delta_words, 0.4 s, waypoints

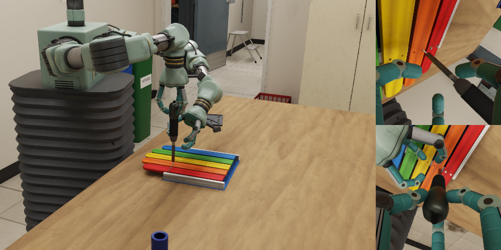R -35 436 1352, 1 100 3, -34 3 -94, 28, tips 0 -25 144, 18 10 143, -18 10 143. L -14 562 1384, -46 59 -67, 55 -40 -73, 50, tips 0 33 134, 28 -16 134, -28 -17 134. Base. Camera 1421, 1 34 94, 100 -2 0

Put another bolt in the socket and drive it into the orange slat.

R right 1 up 4 near 9 tipaway 3 close 15t499516492i487493493m516488491 L right 0 open 1t500500500i500500500m500500500 B500500500
